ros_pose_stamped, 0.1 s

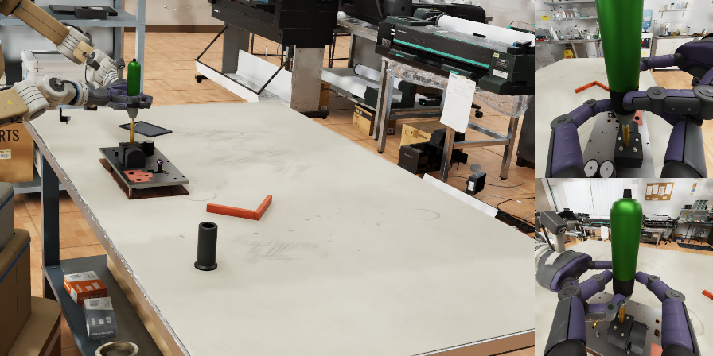R 499 -57 978, 70 70 -15, 71 -70 -1, 32, tips 0 -24 146, 0 24 146. L 510 -61 948, 49 -85 -18, -87 -50 0, 27, tips 0 23 129, 0 -20 130. Base. Camera 833 -2004 1457, 2 94 -33, 100 1 8
right_pose: {position: {x: 0.4988, y: -0.0568, z: 0.9776}, orientation: {x: -0.700, y: -0.288, z: -0.602, w: 0.255}}
right_gripper: {position: 0.0316}
right_thumb: {thumb_x: 0.0000, thumb_y: -0.0244, thumb_z: 0.1458}
right_index: {index_x: 0.0000, index_y: 0.0238, index_z: 0.1464}
left_pose: {position: {x: 0.5097, y: -0.0605, z: 0.9481}, orientation: {x: 0.665, y: -0.383, z: 0.554, w: 0.323}}
left_gripper: {position: 0.0270}
left_thumb: {thumb_x: 0.0000, thumb_y: 0.0234, thumb_z: 0.1294}
left_index: {index_x: 0.0000, index_y: -0.0202, index_z: 0.1296}
base: {forward: 0.0000, left: 0.0000, turn_left: 0.000}

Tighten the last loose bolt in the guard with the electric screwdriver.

right_pose: {position: {x: 0.4991, y: -0.0567, z: 0.9772}, orientation: {x: -0.700, y: -0.288, z: -0.602, w: 0.254}}
right_gripper: {position: 0.0402}
right_thumb: {thumb_x: 0.0000, thumb_y: -0.0294, thumb_z: 0.1458}
right_index: {index_x: 0.0000, index_y: 0.0288, index_z: 0.1464}
left_pose: {position: {x: 0.5095, y: -0.0605, z: 0.9481}, orientation: {x: 0.665, y: -0.383, z: 0.554, w: 0.323}}
left_gripper: {position: 0.0126}
left_thumb: {thumb_x: 0.0000, thumb_y: 0.0070, thumb_z: 0.1213}
left_index: {index_x: 0.0000, index_y: 0.0049, index_z: 0.1154}
